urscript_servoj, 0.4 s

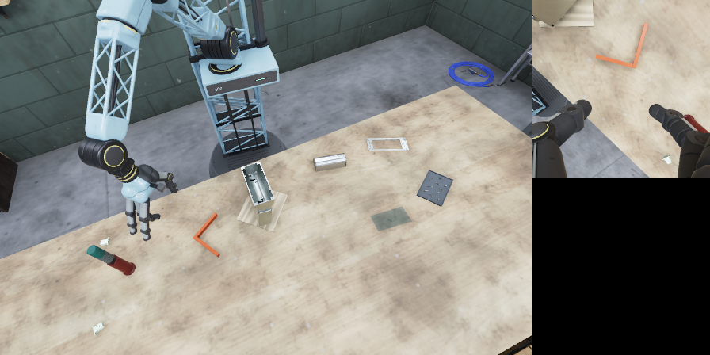R joints 26 39 -4 88 12 57 2, 710 -317 228, 0 14 -99, 79 -60 -8, 83, tips 0 -55 176, 30 124 156, 0 51 178, -30 124 157. Torso joints 505. Base. Camera 1227 -1 970, -57 5 -82, 23 97 -10
servoj([0.4497, 0.6781, -0.0753, 1.5432, 0.2009, 0.9960, 0.0304])
rq_move(116)
set_thumb([0.000, -0.055, 0.176])
set_index([0.030, 0.124, 0.156])
set_middle([0.000, 0.051, 0.178])
set_ring([-0.030, 0.124, 0.157])
set_torso([0.505])
set_base([0.000, 0.000, 0.0000])

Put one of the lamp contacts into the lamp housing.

servoj([0.4434, 0.7580, -0.1843, 1.4563, 0.2861, 1.0129, 0.3666])
rq_move(152)
set_thumb([0.000, -0.040, 0.176])
set_index([0.030, 0.125, 0.157])
set_middle([0.000, 0.042, 0.178])
set_ring([-0.030, 0.125, 0.157])
